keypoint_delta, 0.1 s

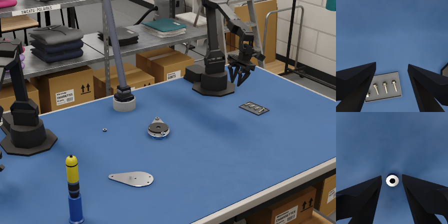R -577 993 1397, 0 100 0, -17 0 -98, 26. L 303 876 2027, -16 98 -8, -48 0 88, 40. Camera 1016, 0 45 89, 100 -1 0

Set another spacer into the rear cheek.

R500505500500501500500501500 L500500500500500500500500500
